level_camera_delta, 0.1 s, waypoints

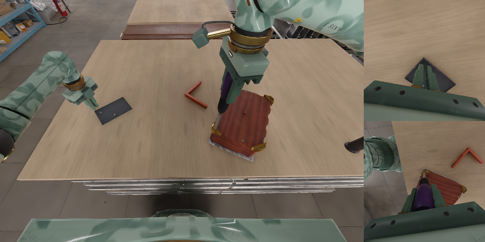R 119 261 263, 0 100 -1, -15 1 99, 34. L -395 489 410, 0 100 0, 39 0 92, 8. Base. Head 0 56. Camera 534, 0 83 56, 100 0 0

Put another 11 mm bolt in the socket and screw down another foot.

R500500500501502500490 L500500500500501500501 B500501500 E503498
